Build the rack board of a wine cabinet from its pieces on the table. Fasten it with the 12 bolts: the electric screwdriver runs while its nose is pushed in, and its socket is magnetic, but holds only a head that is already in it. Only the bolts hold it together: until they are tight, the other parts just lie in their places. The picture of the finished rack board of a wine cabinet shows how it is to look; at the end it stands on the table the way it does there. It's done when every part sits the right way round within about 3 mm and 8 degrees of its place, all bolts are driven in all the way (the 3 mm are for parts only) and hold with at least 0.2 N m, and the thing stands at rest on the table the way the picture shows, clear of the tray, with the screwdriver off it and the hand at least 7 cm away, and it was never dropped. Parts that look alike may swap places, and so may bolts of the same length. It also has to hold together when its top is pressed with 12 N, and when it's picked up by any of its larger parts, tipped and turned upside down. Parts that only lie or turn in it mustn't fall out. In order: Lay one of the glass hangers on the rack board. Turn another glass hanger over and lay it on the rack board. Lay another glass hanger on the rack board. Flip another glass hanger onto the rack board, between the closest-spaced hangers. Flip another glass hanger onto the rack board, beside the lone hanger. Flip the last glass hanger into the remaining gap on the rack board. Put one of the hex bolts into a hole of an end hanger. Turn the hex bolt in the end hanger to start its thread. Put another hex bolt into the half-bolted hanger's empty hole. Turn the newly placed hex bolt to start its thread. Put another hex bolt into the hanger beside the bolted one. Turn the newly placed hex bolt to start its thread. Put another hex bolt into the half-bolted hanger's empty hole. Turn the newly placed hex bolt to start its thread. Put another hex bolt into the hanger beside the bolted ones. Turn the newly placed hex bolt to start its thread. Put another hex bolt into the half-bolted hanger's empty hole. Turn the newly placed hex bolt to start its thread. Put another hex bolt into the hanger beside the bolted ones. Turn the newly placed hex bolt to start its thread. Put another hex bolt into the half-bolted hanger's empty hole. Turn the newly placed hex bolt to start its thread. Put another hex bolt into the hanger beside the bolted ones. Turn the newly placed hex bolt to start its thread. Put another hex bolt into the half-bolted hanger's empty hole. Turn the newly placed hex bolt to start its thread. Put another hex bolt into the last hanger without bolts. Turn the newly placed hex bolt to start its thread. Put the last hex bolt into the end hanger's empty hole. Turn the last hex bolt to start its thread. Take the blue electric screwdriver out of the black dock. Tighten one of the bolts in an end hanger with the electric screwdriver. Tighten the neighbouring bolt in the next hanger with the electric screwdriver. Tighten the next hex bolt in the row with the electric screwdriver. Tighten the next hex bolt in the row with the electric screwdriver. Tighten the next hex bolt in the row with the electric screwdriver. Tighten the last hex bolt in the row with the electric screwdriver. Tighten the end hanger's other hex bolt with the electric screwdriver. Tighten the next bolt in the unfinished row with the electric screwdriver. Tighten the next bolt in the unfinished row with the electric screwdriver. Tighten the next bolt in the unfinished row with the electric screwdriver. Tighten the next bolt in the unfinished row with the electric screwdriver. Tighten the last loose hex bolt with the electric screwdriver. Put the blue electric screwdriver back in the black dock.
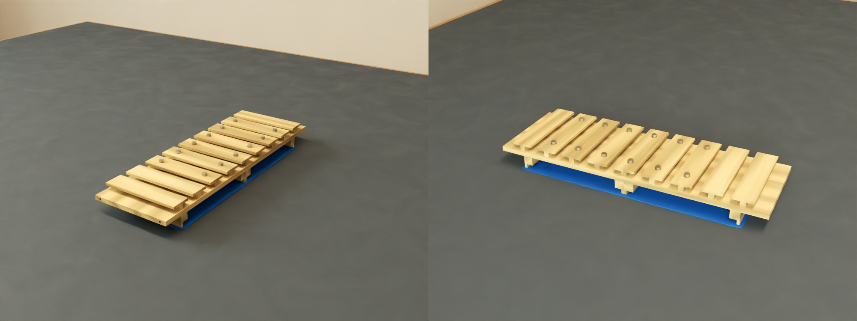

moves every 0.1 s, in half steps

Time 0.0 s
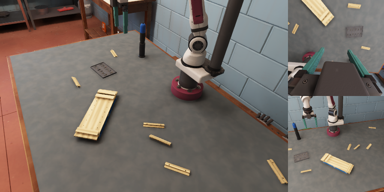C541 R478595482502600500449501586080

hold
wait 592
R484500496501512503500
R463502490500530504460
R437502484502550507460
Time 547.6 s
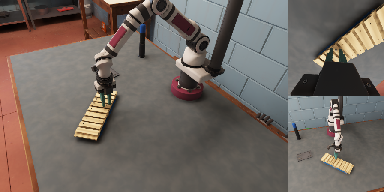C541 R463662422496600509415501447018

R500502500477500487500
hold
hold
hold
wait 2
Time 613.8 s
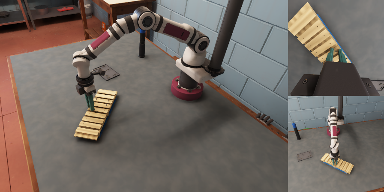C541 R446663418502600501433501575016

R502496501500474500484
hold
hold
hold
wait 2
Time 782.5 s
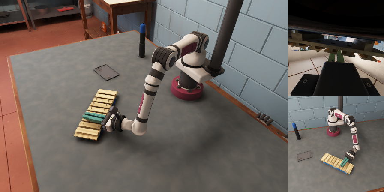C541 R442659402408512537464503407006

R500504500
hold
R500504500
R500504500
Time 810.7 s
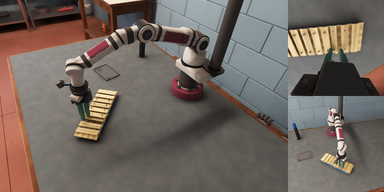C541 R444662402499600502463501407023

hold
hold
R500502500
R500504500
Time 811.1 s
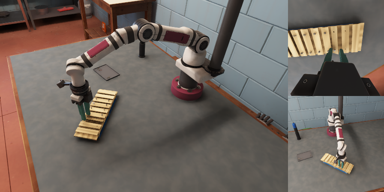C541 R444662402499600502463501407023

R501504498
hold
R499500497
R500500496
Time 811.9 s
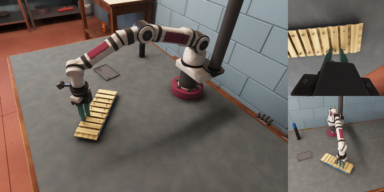C541 R444663401499600502463501407023

hold
hold
hold
hold
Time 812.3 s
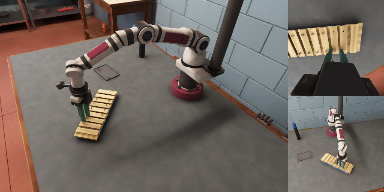C541 R444663401499600502463501407023

hold
hold
hold
hold
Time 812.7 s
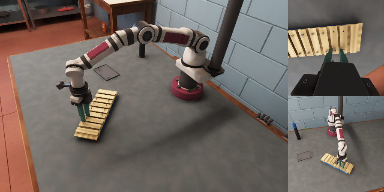C541 R444663401499600502463501407023

hold
hold
hold
hold
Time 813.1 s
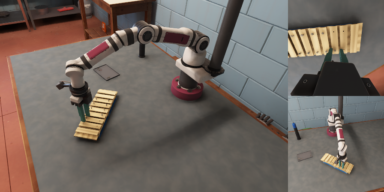C541 R444663401499600502463501407023

hold
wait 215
R502498501
R503498503500500500477
hold
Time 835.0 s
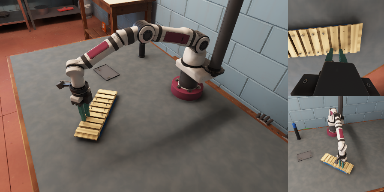C541 R444662401499600502463501407012

hold
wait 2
R500504500
R498506499500510500500
R497506501500536500500
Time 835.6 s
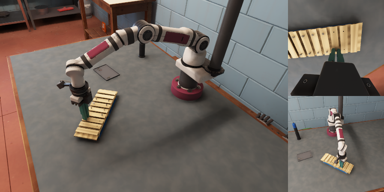C541 R444662401499600502458501409006

R497506501500566500500
R497506501500592500500
R497506501500608500500
R497506503502616501500
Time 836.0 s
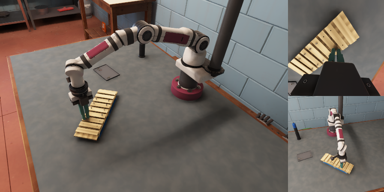C541 R444663401501600501412501453006

R499506502502618501500
R499506502502618501500
R499506502502618501500
R499506502500618500500
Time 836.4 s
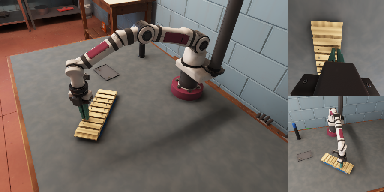C541 R443663401501600501406501534006

R501506503500618500500
R501506503500618500500
R501506503501618498500
R502506501501618498500
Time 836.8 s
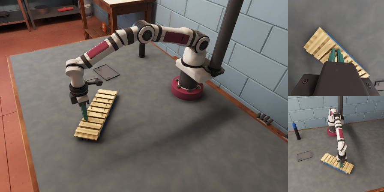C541 R443663402501600500461501592006

R502506501501618498500
R502506501500618500500
R502506501498618499500
R502506501498616499500
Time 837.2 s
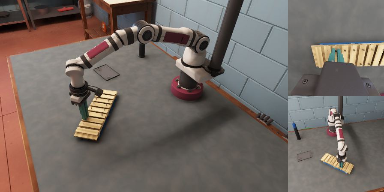C541 R443663402500600499542501591006

R503506499498618499500
R503506499500618500500
R501506498500618500500
R501506498498618499500
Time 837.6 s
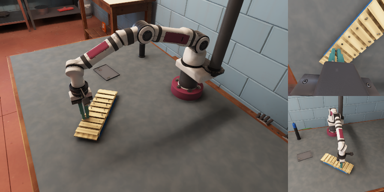C541 R444663403499600500595501531006

R501506498498610499500
R501506498498592499500
R499506497500568500514
R499506497499538502510
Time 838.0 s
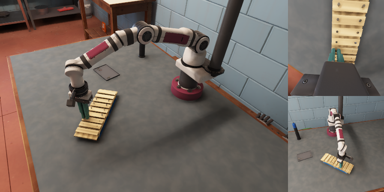C541 R444663402499600500596501473006

R499504497497504501500
R499504497497468501500
R498500499498438499500
R501500498500410500500
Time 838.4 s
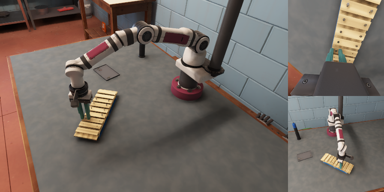C541 R444663402499600499600501501016

R502500501500396500500
R502500501500390500500
R500498500500388500500
R501498498500388500500
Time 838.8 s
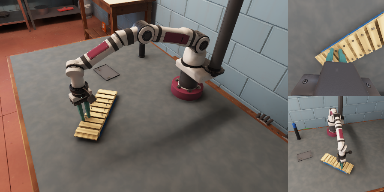C541 R444663402500600499570501572016

R501500498500388500500
R500500500500388500500
R500500500500388500500
R500500500500388500500
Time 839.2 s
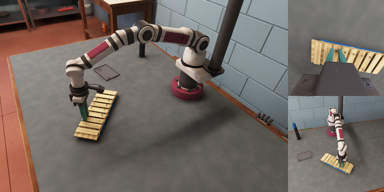C541 R443663402501600499498501600016

R500500500500388500500
R500500500502388501500
R500500500502388501500
R500500500500388500500
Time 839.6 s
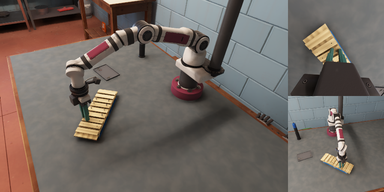C541 R443663402501600501427500568016

R500500500500388500500
R500500500500388500500
R500500500500394500500
R500500500500410500500
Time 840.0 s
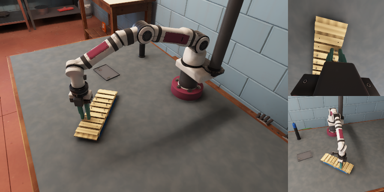C541 R443663401501600501400501499016

R500500500500436500500
R500500500502466501500
hold
hold
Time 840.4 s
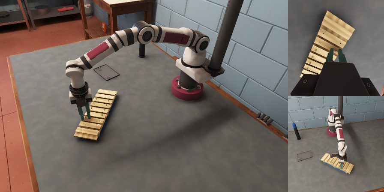C541 R443663401500600502403501477016

hold
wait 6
R500496500498500499484
hold
R499498502500500500500
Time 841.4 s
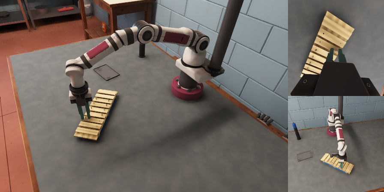C541 R443663401500600501403501477009

hold
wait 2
R499504502
R499504502500518500500
R499504502500544500500
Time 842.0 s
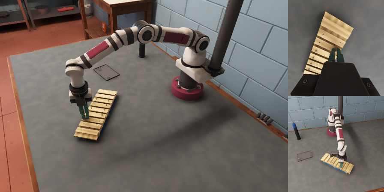C541 R443663401501600501401501486006

R499504502502574501500
R499504502502598501500
R499504502500612500500
R499504502500616500500
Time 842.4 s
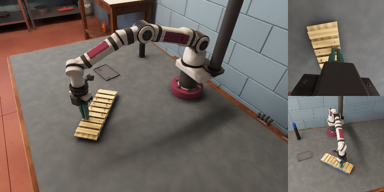C541 R443663402501600500414501552006

R499504502501618498500
R501504503501618498500
R501504503500618500500
R502506501502618501500
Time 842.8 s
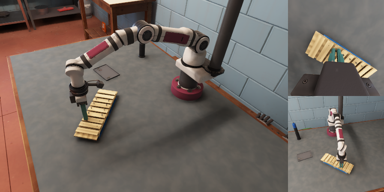C541 R443663402501600499481501598006

R502506501500618500500
R502506501500618500500
R503506499500618500500
R503506499500616500500
